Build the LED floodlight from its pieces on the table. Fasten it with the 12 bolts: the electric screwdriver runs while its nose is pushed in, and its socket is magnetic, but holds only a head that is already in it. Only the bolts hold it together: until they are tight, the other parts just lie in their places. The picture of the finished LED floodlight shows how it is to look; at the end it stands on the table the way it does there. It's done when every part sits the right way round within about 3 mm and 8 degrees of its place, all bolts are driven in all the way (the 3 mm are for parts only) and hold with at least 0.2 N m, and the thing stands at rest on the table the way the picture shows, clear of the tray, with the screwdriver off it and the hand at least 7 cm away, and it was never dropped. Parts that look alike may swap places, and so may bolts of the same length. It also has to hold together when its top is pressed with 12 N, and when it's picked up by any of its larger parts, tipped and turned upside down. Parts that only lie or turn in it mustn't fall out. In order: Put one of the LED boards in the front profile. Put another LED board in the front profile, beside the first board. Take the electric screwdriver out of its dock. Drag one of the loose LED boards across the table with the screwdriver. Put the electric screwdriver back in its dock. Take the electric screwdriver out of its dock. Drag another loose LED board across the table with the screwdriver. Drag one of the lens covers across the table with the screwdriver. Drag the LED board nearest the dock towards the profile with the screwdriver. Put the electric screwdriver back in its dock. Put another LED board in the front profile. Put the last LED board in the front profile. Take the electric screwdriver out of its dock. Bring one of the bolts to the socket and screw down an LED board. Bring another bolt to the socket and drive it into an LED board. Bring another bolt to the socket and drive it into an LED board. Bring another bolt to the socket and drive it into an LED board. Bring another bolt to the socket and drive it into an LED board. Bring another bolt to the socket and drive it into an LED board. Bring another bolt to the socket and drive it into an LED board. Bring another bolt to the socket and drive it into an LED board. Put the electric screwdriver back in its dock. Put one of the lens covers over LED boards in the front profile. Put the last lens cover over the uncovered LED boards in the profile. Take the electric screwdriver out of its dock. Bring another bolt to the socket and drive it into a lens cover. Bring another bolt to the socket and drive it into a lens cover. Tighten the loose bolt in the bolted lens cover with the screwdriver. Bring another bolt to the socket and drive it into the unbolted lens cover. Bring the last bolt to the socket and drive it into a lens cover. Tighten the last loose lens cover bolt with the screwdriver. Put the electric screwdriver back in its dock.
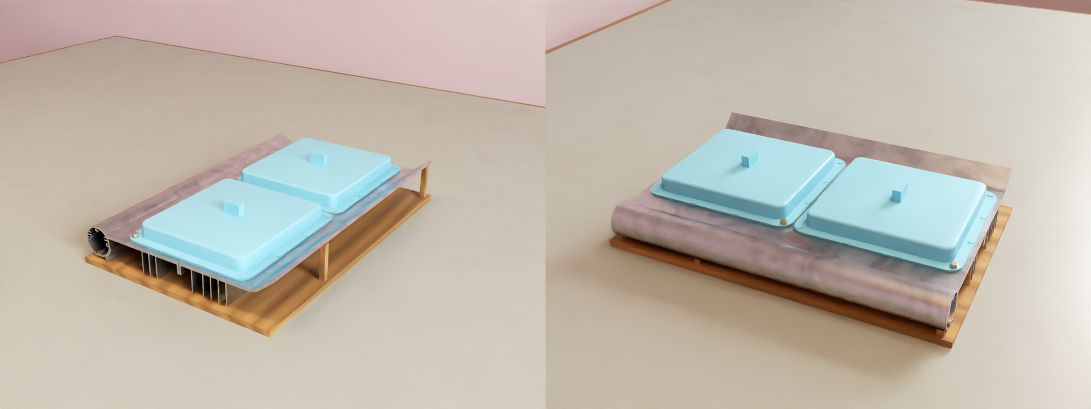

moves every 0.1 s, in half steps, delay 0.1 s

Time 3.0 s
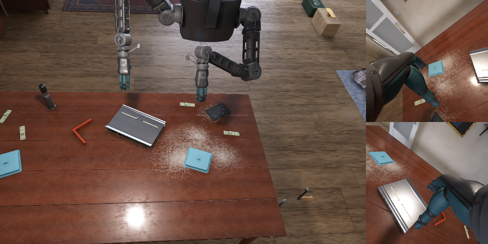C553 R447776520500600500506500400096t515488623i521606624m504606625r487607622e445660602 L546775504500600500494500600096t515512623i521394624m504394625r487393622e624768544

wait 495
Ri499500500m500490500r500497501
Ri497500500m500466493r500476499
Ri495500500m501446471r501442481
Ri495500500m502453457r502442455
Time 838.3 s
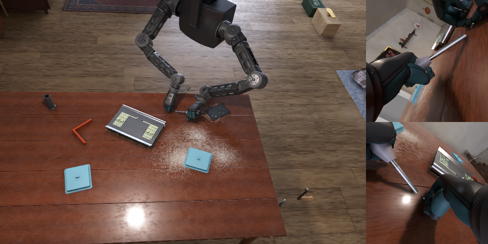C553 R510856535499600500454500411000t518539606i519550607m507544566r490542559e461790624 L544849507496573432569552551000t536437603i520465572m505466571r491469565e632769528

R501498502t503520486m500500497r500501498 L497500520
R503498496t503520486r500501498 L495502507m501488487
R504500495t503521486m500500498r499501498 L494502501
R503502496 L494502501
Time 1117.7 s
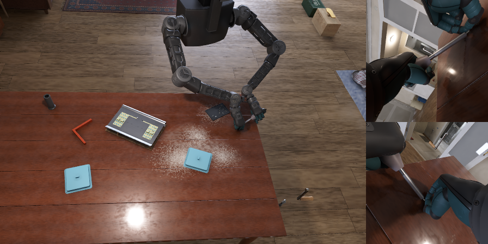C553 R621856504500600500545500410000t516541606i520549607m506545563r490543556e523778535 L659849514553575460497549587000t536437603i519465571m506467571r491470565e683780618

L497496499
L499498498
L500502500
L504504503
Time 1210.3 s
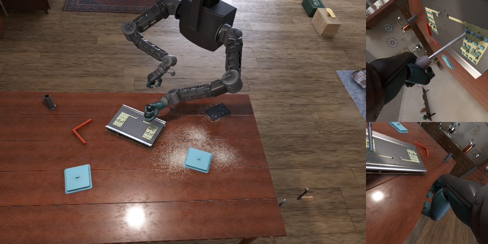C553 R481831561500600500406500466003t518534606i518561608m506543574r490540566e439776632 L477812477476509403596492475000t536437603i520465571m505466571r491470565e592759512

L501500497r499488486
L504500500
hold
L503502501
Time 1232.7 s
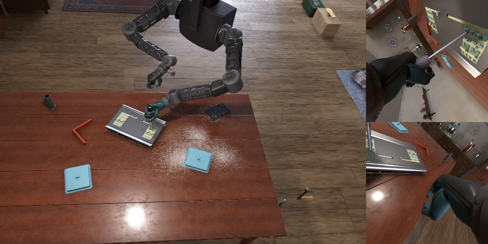C553 R481831561500600500406500466003t518534606i518561608m506543574r490540566e439776632 L478812477476509403597492475000t536437603i519465571m505466571r491470565e592759512

L496502502
L496502502r499488486
hold
L497502504
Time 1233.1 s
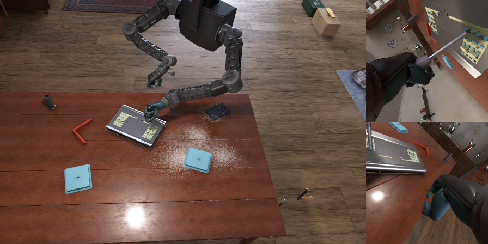C553 R481831561500600500406500466003t518534606i518561608m506543574r490540566e439776632 L477812477476510403596492475000t536437603i519465571m505466571r491470565e591759512

L499500503
L503500501
L504502498
L504502498
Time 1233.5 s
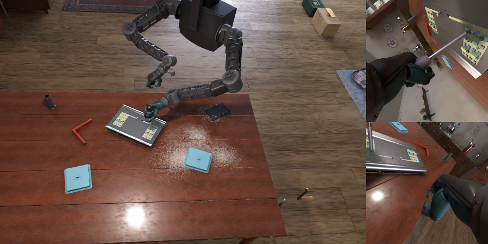C553 R481831561500600500406500466003t518534606i518561608m506543574r490540566e439776632 L477812477476510403596492475000t536437603i519465571m505466571r491470565e592759512

hold
hold
hold
hold
hold
Li502491486
hold
hold
hold
hold
hold
hold
hold
hold
hold
hold
hold
Lr499487487
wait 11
Li501490486
hold
hold
hold
hold
hold
hold
Lr498488487
hold
hold
hold
hold
hold
hold
hold
hold
Lr499488487
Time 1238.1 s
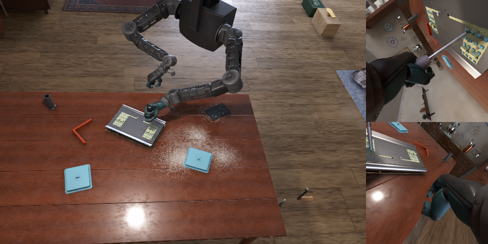C553 R481831561500600500406500466003t518534606i518561608m506543574r490540566e439776632 L478812477476510403597493475000t536437603i519465571m505466571r491470565e592759512

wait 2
L502502499
hold
L504502498
hold
L503502501
L502502504
Li502491486
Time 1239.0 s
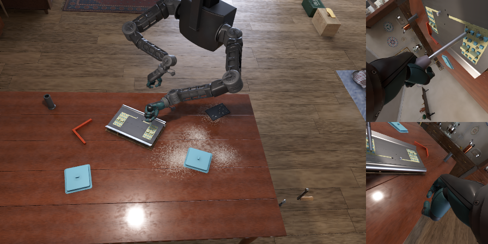C553 R481831561500600500406500466003t518534606i518561608m506543574r490540566e439776632 L478812477476510403597493475000t536437603i519465571m505466571r491470565e592759512

L499502503
L496502502r499487487
hold
L497502499
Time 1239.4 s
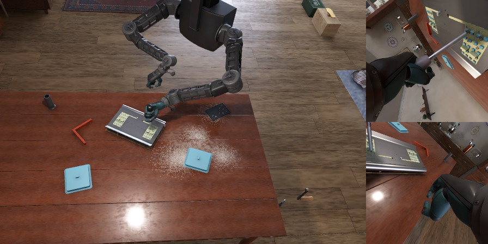C553 R481831561500600500406500466003t518534606i518561608m506543574r490540566e439776632 L478812477476510403597492475000t536437603i520465571m505466571r491470565e592759512

L499502498
L501502497
L504502498
L506502499
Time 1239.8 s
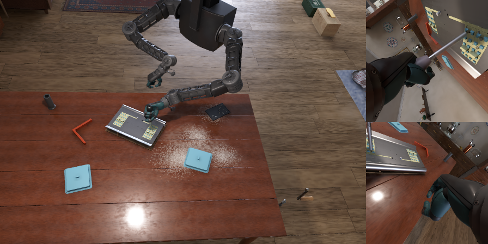C553 R481831561500600500406500466003t518534606i518561608m506543574r490540566e439776632 L477812477476510404596492475000t536437603i520465571m505466571r491469565e592759512

L507502501
L504502503
L503502505
L501502506
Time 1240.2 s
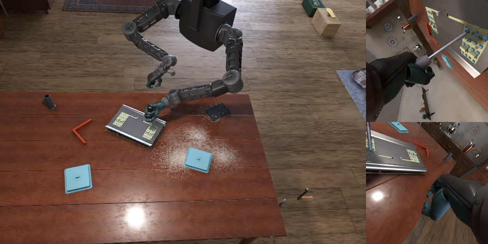C553 R481831561500600500406500466003t518534606i518561608m506543574r490540566e439776632 L478812477476510403597493475000t536437603i520465571m505466571r491469565e593759512

L498502505
L496502505
L495502503
L496502500r499488486
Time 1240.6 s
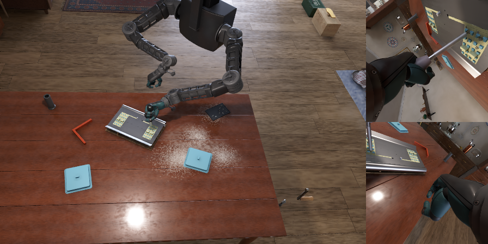C553 R481831561500600500406500466003t518534606i518561608m506543574r490540566e439776632 L478812477476509403597492475000t536437603i520465571m505466571r491469565e592759512

L496502497
L498502496
L502500495m501487487
L504500495
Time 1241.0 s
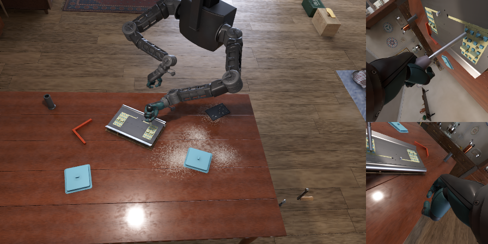C553 R481831561500600500406500466003t518534606i518561608m506543574r490540566e439776632 L477812477476510404596492475000t536437603i520465571m505466571r491469565e592759512

L503500501
L500500504
Li501490487m500487488
L499502503
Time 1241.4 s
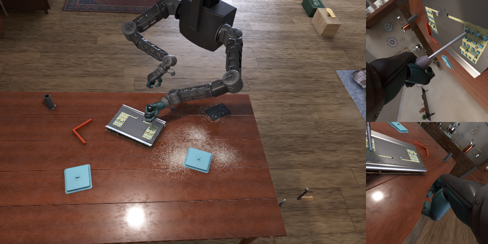C553 R481831561500600500406500466003t518534606i518561608m506543574r490540566e439776632 L478812476476510403597492475000t536437603i520465571m506467570r491470565e592759512

hold
Lm499487488
hold
hold
hold
hold
hold
hold
hold
hold
hold
hold
Lm500487488
hold
Li502491486
hold
Lr499487487
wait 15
Lr498488487
